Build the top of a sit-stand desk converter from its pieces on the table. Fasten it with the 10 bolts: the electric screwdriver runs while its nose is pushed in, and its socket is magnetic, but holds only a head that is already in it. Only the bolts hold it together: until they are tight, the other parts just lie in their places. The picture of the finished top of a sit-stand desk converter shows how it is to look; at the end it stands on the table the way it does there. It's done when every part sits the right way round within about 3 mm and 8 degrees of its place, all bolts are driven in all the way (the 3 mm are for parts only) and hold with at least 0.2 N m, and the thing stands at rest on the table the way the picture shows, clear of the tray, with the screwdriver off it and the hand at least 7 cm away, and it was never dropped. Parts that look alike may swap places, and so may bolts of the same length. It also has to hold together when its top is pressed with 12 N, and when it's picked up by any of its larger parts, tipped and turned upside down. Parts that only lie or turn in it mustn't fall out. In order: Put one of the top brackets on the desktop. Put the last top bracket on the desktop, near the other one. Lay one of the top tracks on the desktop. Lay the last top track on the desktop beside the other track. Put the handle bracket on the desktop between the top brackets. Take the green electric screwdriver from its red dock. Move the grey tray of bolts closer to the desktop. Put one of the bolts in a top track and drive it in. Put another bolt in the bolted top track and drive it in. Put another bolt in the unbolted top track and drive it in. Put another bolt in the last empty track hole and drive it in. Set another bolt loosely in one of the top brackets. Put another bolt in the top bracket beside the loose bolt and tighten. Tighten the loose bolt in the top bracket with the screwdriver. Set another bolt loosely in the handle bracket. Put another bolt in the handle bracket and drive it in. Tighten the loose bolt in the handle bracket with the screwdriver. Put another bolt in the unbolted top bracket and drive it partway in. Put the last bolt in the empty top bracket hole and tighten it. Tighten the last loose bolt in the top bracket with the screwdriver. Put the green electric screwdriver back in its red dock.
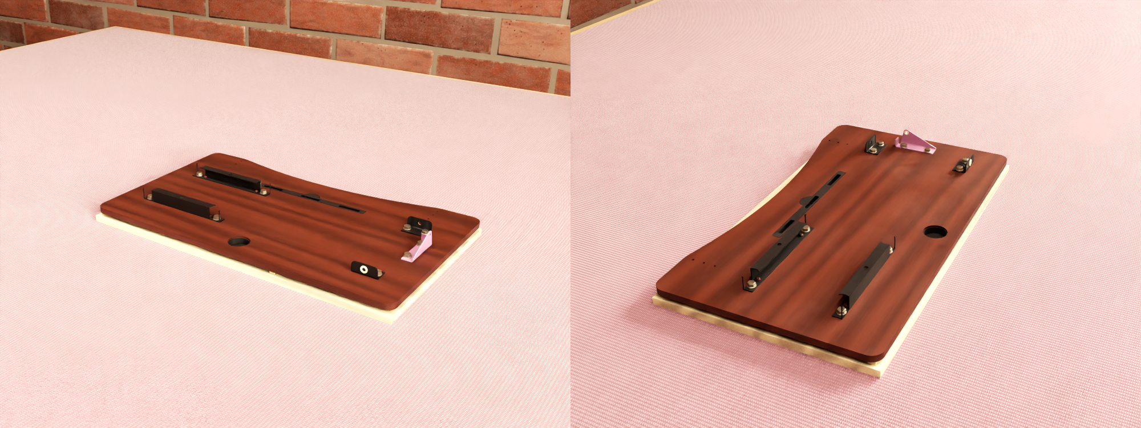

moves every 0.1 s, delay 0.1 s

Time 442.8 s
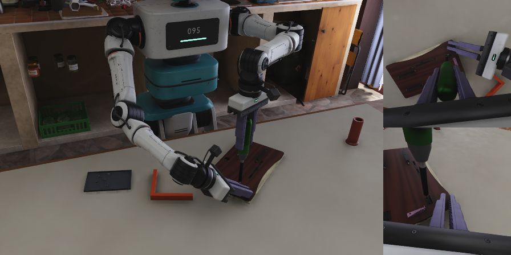C531 R547685463575557533541500409009e451639499 L541650475500600500428500430032e581586539

L500502500
L500502500
hold
L500501500
hold
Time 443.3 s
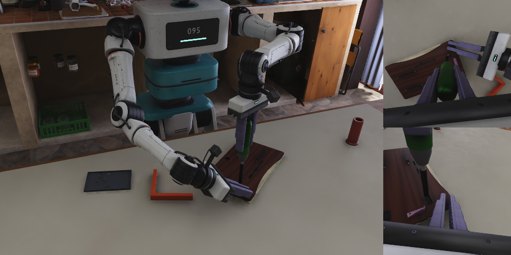C531 R547685463575557533541500409009e451639499 L542651475500600500428500430032e581586539

L500501501
hold
L500501500
hold
L500500499
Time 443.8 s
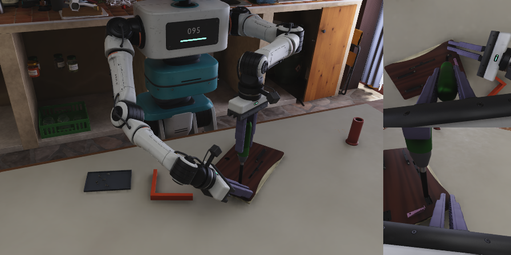C531 R547685463575557533541500409009e451639499 L541652475500600500428500430032e581587539

L501500499
hold
L500500500
hold
hold
hold
